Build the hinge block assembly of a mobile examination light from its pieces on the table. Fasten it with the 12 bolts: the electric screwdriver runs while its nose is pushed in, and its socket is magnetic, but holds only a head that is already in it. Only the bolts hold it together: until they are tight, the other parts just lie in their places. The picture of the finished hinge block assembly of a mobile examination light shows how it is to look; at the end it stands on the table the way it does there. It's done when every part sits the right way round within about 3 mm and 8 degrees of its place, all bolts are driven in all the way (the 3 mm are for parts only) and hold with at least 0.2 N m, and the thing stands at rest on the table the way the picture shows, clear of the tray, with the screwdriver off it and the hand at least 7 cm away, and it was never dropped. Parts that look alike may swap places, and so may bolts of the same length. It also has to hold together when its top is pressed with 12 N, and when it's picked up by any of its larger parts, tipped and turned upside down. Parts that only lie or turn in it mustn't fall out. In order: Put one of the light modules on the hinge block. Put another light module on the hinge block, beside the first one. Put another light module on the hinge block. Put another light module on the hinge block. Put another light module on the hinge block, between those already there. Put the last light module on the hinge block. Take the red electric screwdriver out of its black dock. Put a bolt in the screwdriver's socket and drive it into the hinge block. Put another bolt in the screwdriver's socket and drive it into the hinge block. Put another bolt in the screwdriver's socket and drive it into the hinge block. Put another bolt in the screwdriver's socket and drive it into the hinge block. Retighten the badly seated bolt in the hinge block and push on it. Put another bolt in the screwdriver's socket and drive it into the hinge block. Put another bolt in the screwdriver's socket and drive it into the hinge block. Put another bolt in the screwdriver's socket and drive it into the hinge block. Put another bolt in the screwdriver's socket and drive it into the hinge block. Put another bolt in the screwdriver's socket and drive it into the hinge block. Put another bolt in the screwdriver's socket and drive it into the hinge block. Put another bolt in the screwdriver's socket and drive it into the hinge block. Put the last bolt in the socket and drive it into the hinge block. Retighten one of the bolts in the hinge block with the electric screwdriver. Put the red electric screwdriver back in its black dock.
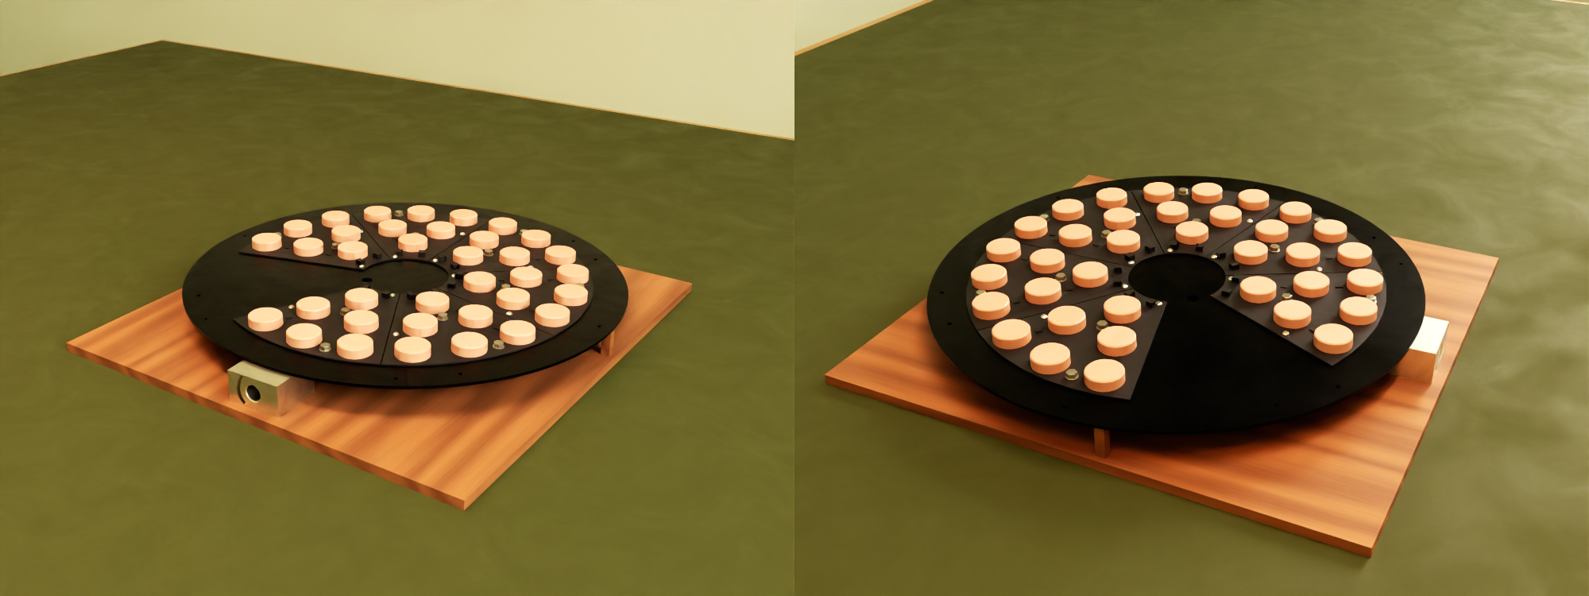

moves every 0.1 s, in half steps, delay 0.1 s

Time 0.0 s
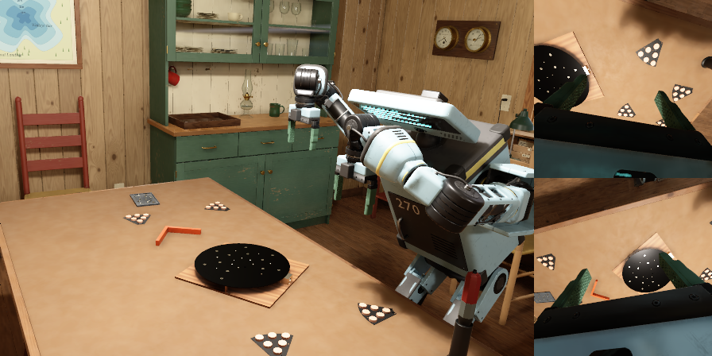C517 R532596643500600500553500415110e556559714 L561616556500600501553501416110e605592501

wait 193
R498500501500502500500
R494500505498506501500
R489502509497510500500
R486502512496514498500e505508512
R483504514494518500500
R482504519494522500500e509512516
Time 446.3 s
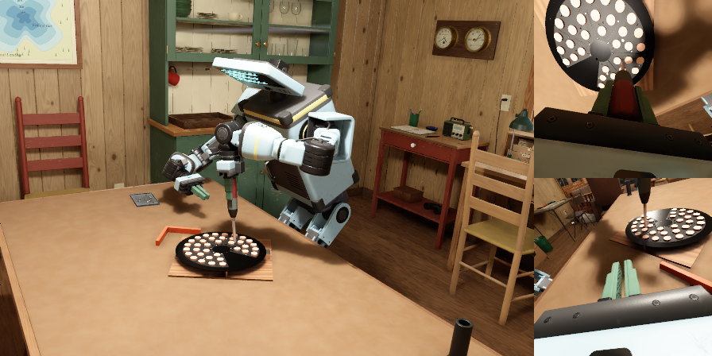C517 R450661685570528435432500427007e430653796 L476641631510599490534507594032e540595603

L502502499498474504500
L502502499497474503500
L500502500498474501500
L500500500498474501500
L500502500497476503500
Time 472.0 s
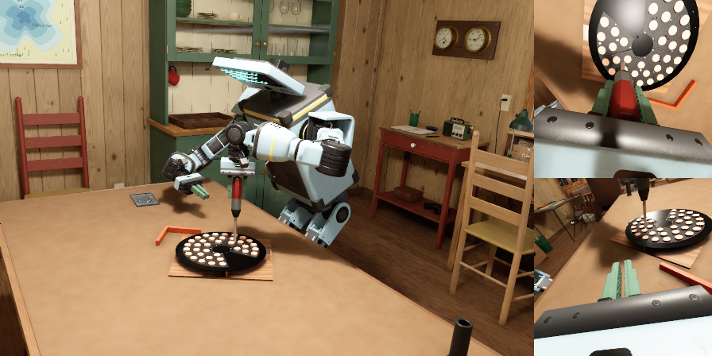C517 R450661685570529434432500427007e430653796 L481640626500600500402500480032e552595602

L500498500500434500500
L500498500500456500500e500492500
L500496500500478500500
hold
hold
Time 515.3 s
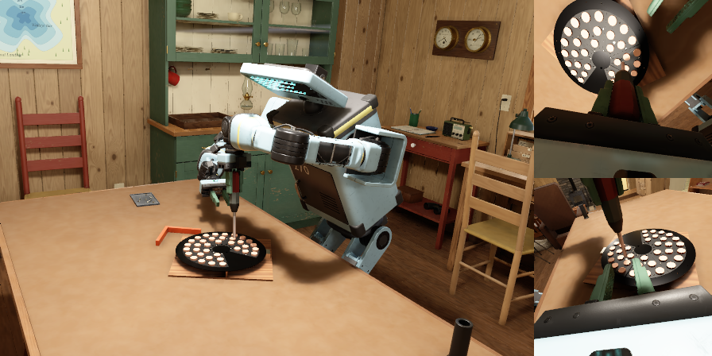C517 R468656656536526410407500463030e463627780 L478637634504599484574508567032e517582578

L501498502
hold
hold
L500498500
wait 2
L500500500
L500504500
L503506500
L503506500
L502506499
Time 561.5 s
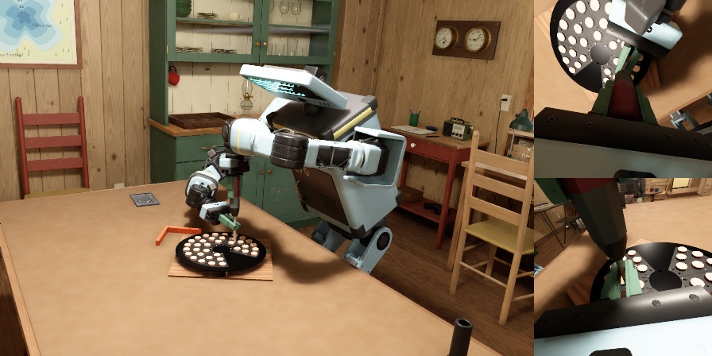C517 R482666627573524435436490424009e454647739 L478641633504598483555512583032e517585577

R500504500498484504500
R499504498498490504500
hold
hold
hold
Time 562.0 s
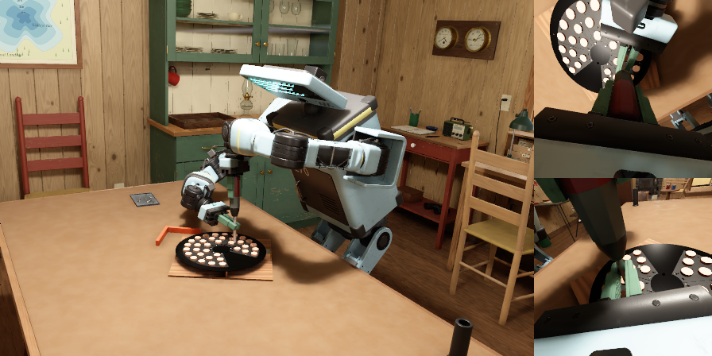C517 R482666627577525442443489419009e453647735 L478641633504598483555512583032e517585577

hold
hold
hold
hold
hold
hold
hold
hold
hold
hold
hold
hold
hold
R500502497
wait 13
R499502498498500501500
R500502497498496501500
R502502499498492504500
R502504499498486504500
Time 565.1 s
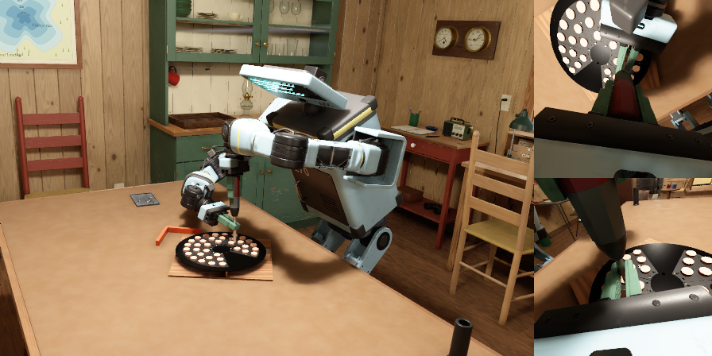C517 R482666627579525443444489418009e453647734 L478641633504598483555512583032e517585577

R500504500498480504500
R500504500498482504500
R502504499498486504500
hold
hold
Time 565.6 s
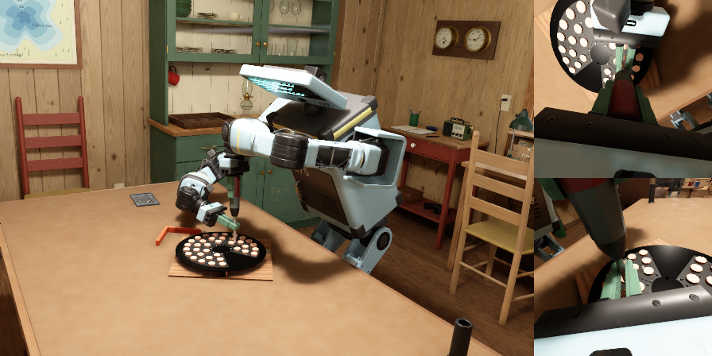C517 R483666628585527455457487411009e452646728 L478641633505598483555512583032e517585577

hold
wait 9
R500504497500496503500
R499504498500490503500
R500504500498484504500
R500504500498482504500
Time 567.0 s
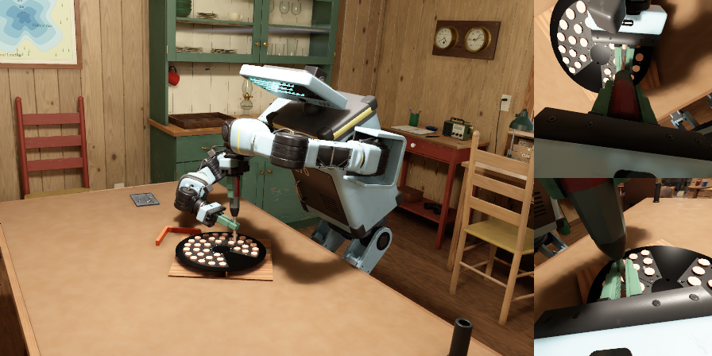C517 R483666628588527460462486408009e451645724 L478641633504598483555512583032e517585577

R500504500498482504500
R499504498498486504500
hold
R500504497
hold
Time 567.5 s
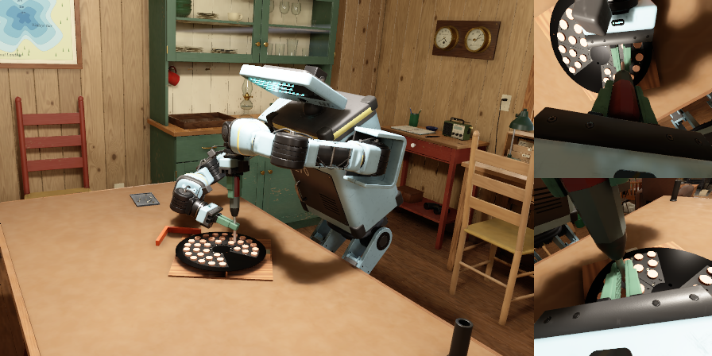C517 R483666628591529470474485405009e451644719 L478641633504598483555512583032e517585577

hold
hold
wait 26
R500502497500500500515
R500502497500500500508
R499500498498500501500
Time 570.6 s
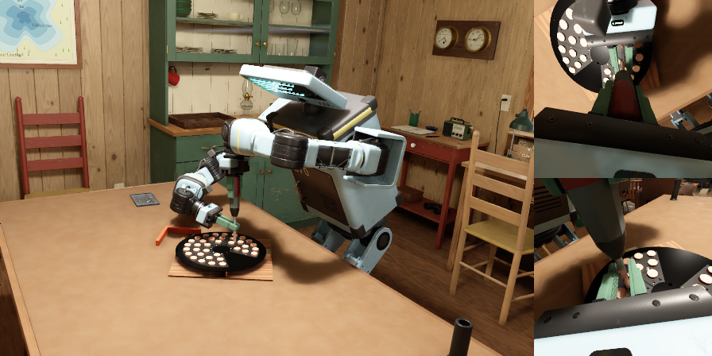C517 R483667628591529471474485405017e451644719 L478641633505598483555512583032e517585577

hold
R500496500
hold
hold
hold
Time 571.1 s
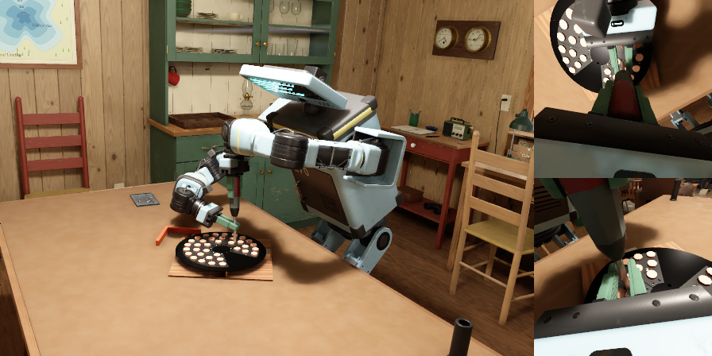C517 R483666628591530470474484405017e451644719 L478641633505598483555512583032e517585577

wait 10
R500500500500502500500
R499500498502508499500
R499500498502518496500
R499500498500528494500
R499500498500534494500
R497498497502536493500e504506560
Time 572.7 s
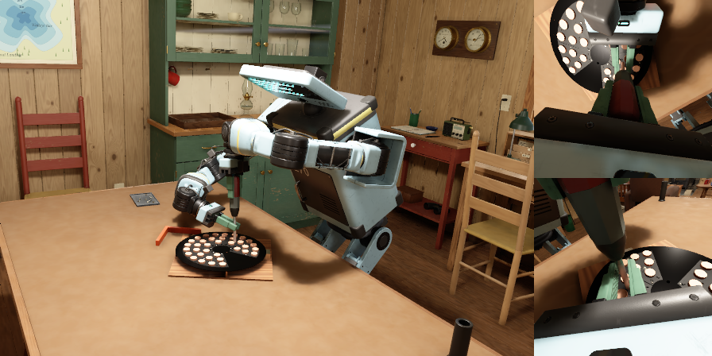C517 R483666628586527456458486410017e452646729 L478641633505598483555512583032e517585577

R497500497502536493500
R497500497502530496500
R499500498500520497500
R499500498500510497500
hold
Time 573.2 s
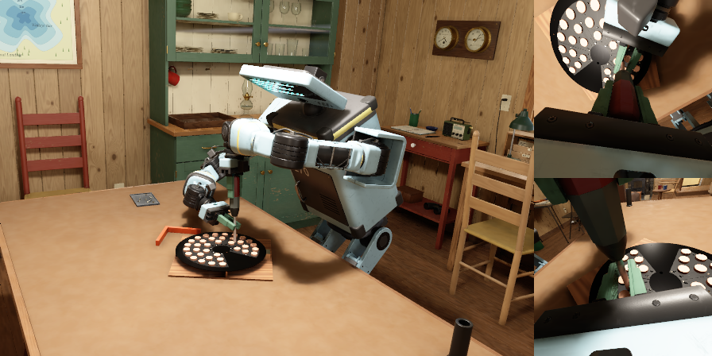C517 R482666627572524436436489424017e454647739 L478641633505598483555512583032e517585577

hold
hold
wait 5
R500500500500506500500
R499500498500516497500
R499500498502526496500
